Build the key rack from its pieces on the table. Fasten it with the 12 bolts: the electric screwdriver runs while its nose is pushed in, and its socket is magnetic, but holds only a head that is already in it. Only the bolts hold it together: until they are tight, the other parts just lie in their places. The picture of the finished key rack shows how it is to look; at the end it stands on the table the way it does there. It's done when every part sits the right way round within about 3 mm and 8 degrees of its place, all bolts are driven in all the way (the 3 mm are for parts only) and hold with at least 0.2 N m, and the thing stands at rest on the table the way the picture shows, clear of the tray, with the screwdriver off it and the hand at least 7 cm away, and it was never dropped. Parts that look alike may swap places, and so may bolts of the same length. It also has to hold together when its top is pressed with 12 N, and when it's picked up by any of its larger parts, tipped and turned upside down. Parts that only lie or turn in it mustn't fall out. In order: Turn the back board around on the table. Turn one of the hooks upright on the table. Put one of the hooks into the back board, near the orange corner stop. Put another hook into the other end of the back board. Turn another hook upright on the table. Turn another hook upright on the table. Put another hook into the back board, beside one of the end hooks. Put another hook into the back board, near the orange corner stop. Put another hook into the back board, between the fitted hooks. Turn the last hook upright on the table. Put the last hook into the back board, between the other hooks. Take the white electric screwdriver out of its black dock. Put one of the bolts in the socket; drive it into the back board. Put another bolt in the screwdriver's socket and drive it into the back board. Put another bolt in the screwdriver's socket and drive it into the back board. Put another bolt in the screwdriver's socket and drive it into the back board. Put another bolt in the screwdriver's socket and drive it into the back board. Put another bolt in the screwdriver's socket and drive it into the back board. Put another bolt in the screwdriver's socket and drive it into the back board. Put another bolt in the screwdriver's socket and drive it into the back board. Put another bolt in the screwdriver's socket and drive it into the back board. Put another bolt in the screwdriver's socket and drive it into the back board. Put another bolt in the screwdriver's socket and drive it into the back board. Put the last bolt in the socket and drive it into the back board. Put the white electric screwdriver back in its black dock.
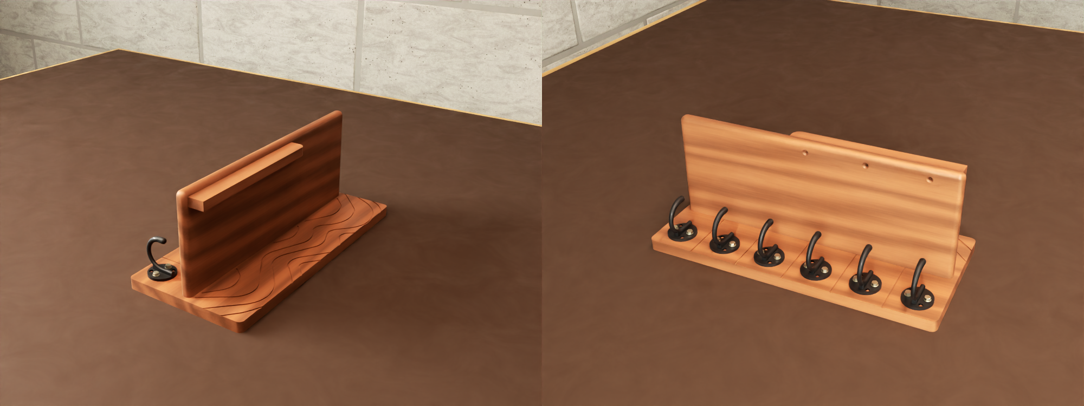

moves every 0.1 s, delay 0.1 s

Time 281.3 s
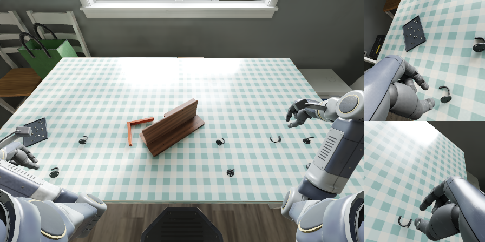C553 R601613335500600500518500598007t515532624i517563625m506544574r490540565l479539559e586622264 L372627301510599490569486429008t515469625i515438625m506456573r490460565l479461559e429629263 E500553

R518510503499499498500i499500500e506499496
R531515505497498495500
R540518507495496492500
R542518508493495489500
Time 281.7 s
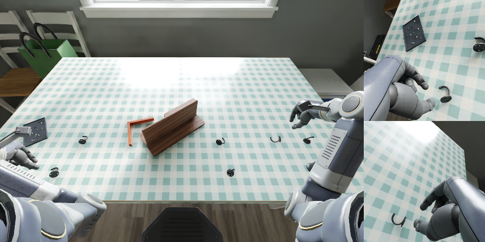C553 R610616337504600498516502599008t515530624i516563625m506544574r490540566l479540560e589621263 L372627301510599490569486429008t515470625i515437625m506456574r490460566l479461560e429628264 E500553

R541519507493494486500 L500502499
R542522505493493484500 L500509500
R542526504493493484500 L499520500
R539531502494494486500 L497532500
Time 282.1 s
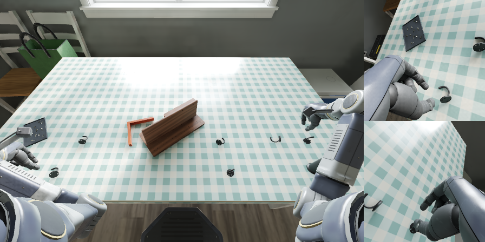C553 R629625339523597488509510599008t515530624i516563625m506544574r490540566l479540560e593619263 L372628301510599490569486429009t515470625i515437625m506456574r490460566l479461560e429629263 E500553

R532532500496496490500 L497537500
R521528498498498494500 L499532499
R512523497 L501524498
R506518497500499499500 L502517498
